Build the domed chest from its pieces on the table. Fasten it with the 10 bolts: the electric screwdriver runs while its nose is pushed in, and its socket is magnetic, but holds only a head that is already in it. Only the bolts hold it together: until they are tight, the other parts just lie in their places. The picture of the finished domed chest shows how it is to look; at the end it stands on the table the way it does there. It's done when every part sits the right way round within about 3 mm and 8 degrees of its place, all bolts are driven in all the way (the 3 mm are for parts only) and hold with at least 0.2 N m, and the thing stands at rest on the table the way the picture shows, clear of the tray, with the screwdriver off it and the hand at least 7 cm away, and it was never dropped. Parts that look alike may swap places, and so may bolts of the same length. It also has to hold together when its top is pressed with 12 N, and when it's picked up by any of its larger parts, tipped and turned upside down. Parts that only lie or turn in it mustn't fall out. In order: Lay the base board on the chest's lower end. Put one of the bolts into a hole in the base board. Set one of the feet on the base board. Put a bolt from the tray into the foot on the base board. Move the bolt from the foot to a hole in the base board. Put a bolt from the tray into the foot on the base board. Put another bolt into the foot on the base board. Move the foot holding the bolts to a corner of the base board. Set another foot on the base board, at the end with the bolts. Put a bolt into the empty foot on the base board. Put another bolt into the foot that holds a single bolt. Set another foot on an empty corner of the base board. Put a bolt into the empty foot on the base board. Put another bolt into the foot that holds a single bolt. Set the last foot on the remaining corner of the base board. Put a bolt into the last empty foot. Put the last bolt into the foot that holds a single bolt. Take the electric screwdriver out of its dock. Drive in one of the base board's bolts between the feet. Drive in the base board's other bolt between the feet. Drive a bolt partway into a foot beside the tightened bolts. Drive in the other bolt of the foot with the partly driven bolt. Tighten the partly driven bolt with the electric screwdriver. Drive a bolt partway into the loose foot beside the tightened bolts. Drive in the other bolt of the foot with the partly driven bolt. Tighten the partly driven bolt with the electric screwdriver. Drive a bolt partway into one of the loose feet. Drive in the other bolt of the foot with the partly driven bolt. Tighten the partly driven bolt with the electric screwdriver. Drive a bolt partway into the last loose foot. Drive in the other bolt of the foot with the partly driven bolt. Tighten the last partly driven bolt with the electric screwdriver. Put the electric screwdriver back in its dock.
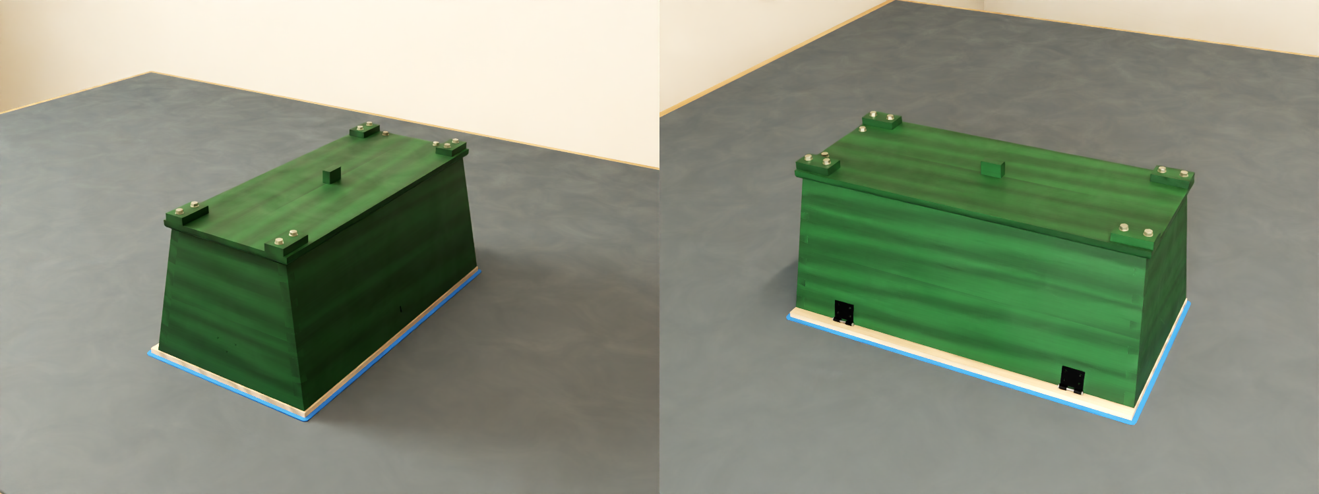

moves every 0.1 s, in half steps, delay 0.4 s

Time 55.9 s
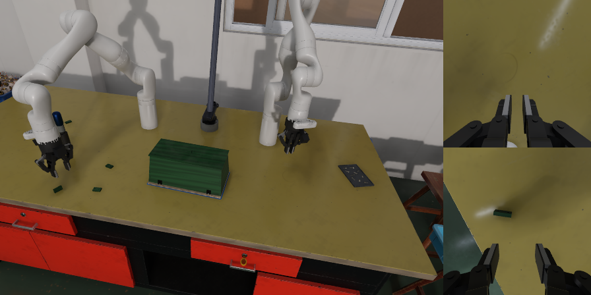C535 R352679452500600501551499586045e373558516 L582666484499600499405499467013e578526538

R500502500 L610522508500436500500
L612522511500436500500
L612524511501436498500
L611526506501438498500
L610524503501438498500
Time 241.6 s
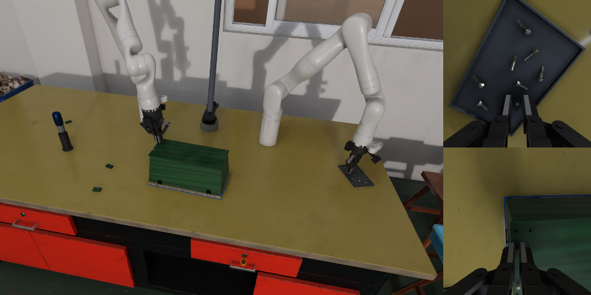C535 R441663493512599502597489477005e395534542 L659697495501600499427499432013e624548517

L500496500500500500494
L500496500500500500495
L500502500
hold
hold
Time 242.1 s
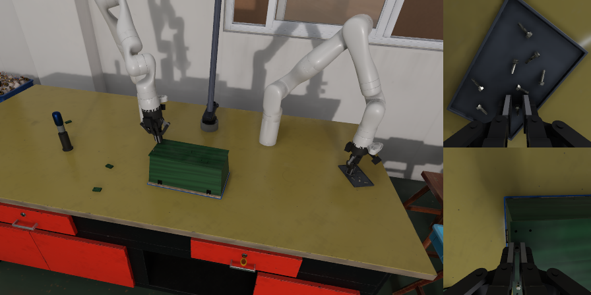C535 R441663493512599502597489477005e395534542 L659698494500600499427500431011e625548517

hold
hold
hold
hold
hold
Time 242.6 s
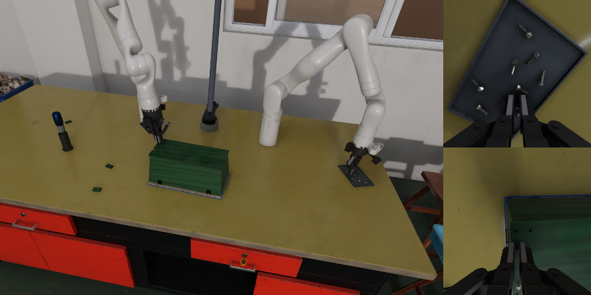C535 R441663493512599502597489477005e395534542 L659698494500600499427500431006e625548517

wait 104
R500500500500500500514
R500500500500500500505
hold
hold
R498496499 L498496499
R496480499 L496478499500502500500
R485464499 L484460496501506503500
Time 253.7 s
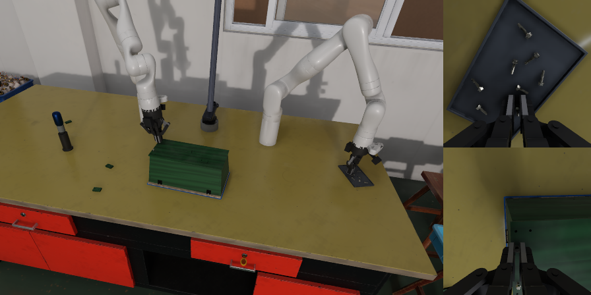C535 R441662493512599502597489477013e395534542 L659698494500600499427500431006e625548517

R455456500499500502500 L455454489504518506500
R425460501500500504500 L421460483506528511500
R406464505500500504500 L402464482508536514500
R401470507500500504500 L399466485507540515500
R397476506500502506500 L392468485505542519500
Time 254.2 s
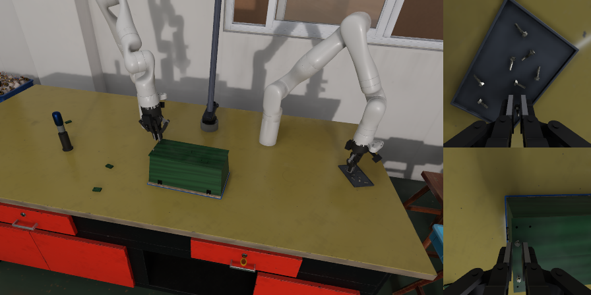C535 R439659493511599502597489477011e395533545 L658693494500600499426499433006e622546518

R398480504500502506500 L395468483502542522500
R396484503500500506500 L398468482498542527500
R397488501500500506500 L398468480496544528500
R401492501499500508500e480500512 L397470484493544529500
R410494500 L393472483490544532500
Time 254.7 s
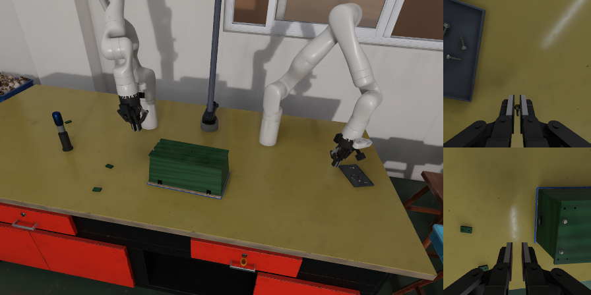C535 R414649494507600501597494476011e391528560 L631683489487599507408490462006e610539520

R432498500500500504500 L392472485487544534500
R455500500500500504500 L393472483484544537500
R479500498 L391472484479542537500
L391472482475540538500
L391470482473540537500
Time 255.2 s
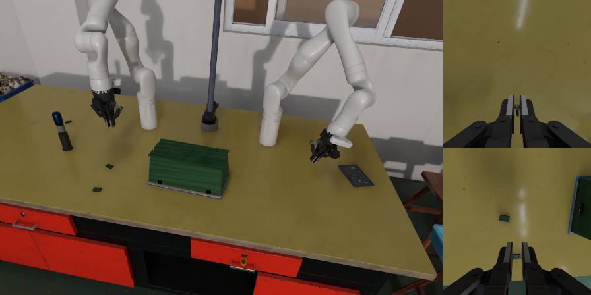C535 R390647495502600500597498477011e387528563 L605676485469594510405469498006e609538522

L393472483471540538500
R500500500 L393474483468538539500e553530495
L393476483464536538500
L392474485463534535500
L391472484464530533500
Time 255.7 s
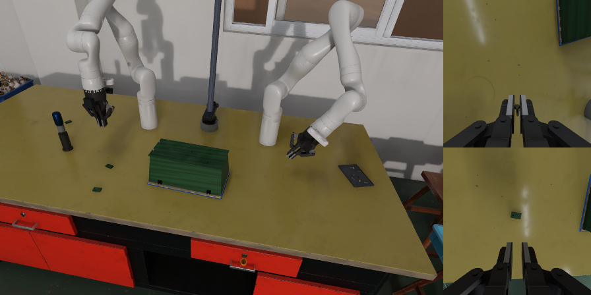C535 R384647494500600500597500477011e386529563 L577668481446583510426447541006e614540523

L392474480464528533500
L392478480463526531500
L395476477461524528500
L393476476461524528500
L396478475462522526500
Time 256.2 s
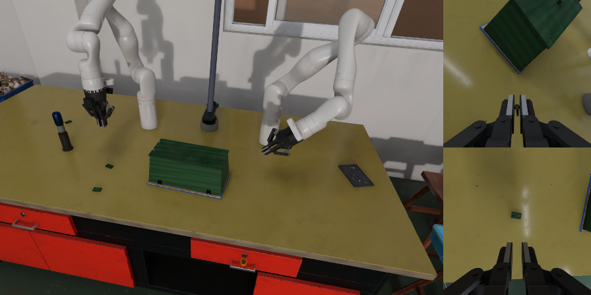C535 R384647494500600500597500477011e386529563 L548661477426567509462448576006e625547519

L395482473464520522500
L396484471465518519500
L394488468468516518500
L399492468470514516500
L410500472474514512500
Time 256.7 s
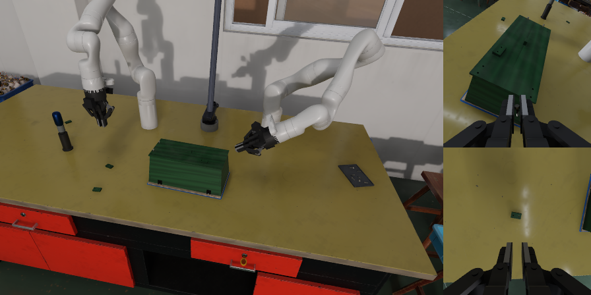C535 R384647494500600500597500477011e386529563 L520654472414550509493472596006e635563505

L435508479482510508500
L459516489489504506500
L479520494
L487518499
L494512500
